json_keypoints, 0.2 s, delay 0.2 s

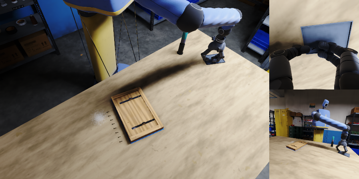R 797 66 18, -1 0 -100, 88 48 0, 22, tips 0 -23 158, 15 22 160, -15 22 160. Base. Camera 732 -1055 954, -27 53 -80, 89 45 1
{"arm": {"points": [797.6, 65.8, 138.3, 778.3, 56.1, 18.4, 815.6, 76.4, 18.2], "thumb": [0.0, -23.2, 157.9], "index": [15.2, 21.6, 159.9], "middle": [-15.2, 21.8, 159.8]}, "base": [0.0, 0.0, 0.000]}

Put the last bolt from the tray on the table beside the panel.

{"arm": {"points": [798.0, 65.5, 136.2, 782.8, 58.1, 16.3, 811.9, 73.9, 16.2], "thumb": [0.0, -17.6, 158.3], "index": [15.2, 17.3, 160.2], "middle": [-15.2, 17.6, 159.9]}}
